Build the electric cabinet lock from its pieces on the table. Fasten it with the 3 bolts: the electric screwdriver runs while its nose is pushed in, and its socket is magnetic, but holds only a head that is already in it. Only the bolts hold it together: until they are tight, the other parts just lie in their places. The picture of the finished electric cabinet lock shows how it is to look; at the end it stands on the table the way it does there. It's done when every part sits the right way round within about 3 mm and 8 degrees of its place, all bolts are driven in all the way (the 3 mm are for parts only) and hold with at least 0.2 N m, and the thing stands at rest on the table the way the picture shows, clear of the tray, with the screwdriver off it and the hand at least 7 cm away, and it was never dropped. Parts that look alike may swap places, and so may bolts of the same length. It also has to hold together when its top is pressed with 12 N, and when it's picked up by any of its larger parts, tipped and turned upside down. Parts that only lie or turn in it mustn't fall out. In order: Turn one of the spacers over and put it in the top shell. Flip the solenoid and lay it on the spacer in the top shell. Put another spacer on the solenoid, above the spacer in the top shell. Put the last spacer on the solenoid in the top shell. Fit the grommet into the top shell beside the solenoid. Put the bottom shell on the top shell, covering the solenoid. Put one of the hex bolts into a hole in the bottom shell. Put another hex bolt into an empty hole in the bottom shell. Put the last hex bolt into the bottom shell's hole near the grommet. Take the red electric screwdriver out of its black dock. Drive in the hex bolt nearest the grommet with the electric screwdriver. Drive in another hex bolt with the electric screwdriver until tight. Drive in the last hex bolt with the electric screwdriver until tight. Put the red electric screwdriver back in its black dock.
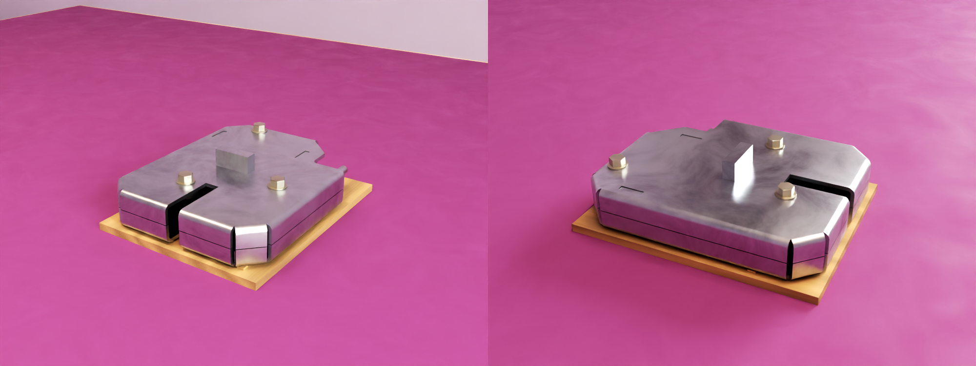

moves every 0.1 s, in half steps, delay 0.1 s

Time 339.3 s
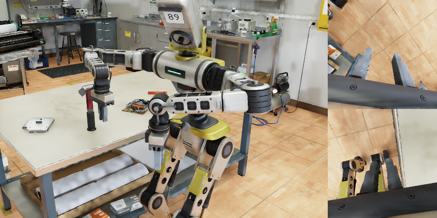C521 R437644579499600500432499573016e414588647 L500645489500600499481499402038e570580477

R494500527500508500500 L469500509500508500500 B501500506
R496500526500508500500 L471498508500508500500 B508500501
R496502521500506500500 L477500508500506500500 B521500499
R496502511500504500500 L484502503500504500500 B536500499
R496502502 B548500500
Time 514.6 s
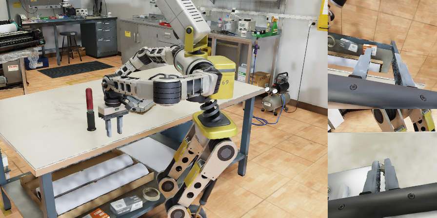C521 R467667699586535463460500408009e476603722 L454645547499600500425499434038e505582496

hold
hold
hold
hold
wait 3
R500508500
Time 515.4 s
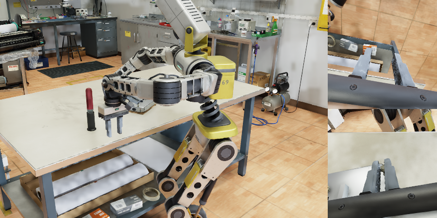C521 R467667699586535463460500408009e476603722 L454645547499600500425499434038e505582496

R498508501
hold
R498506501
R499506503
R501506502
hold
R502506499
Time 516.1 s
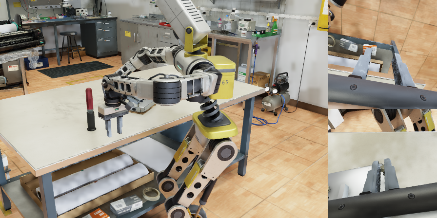C521 R467667699586536463460500408009e477603722 L454645547499600500425499434038e505582496

hold
R499506498
R498504497
hold
R497506499
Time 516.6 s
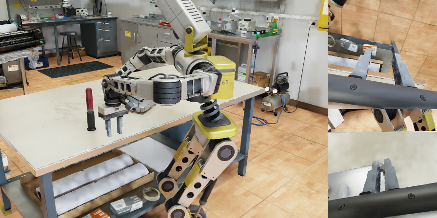C521 R467667699586536463460500408009e477603722 L454645547499600500425499434038e505582496

R496506500
hold
R494506501
R495506503
R496506505
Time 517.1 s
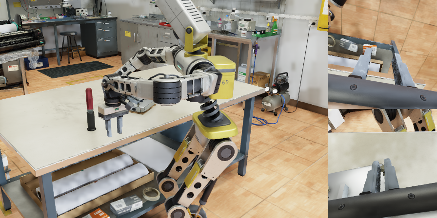C521 R467667699586535463460500408009e476603722 L454645547499600500425499434038e505582496

R497506507
R499506506
R500506504
R503506505
R505506504
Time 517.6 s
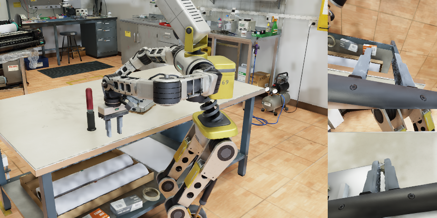C521 R467667699586535462460499408009e476603722 L454645547499600500425499434038e505582496

R506506501
R506506499
R505504497
R503504498
R500504500
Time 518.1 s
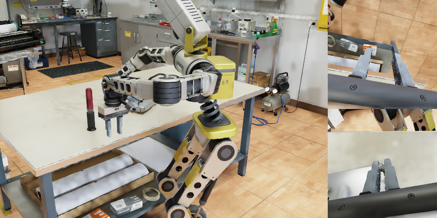C521 R468667699586536463460500408009e477603723 L454645547499600500425499434038e505582496

R498504501
hold
R498504501
R500506500501500502500
R500506500502500503500
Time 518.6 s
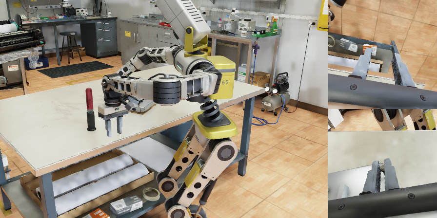C521 R468668699586536463460500408009e477603722 L454645547499600500425499434038e505582496

R500504500
R500504500502500503500
R500506500
R498508501500500504500
R498510501
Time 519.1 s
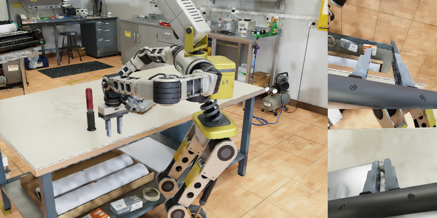C521 R468669699585538463460500408009e477603723 L454645547499600500425499434038e505582496

hold
R500506500
hold
R500506500
hold
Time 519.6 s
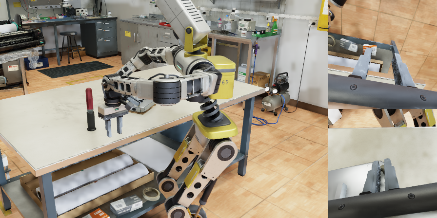C521 R468669699584539463460500408009e478603723 L454645547499600500425499434038e505582496

R500500500500500500500
hold
hold
hold
hold
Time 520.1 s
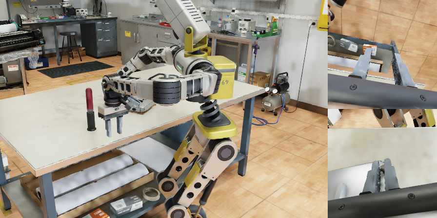C521 R468669699584539463460500408009e478603723 L454645547499600500425499434038e505582496

hold
hold
hold
hold
hold
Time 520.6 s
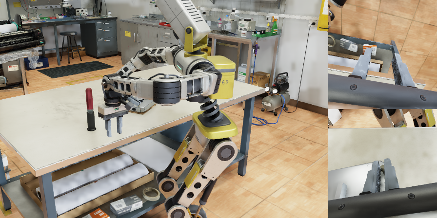C521 R468669699584539463460500408009e478603723 L454645547499600500425499434038e505582496

R498498501500500496500
R498498501499500494515
hold
hold
hold
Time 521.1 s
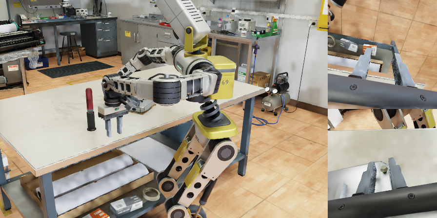C521 R468669699585536463460500408024e477604722 L454645547499600500425499434038e505582496

R497496499
R497486502
R492472503
R484454501e497474502
R479444497502500499500e484456493
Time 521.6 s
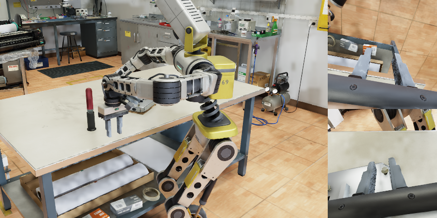C521 R466664699585536463460500408024e477601723 L454645547499600500425499434038e505581496

R477448493e477450486
R481460493e479460485
R490476495
hold
R500502500
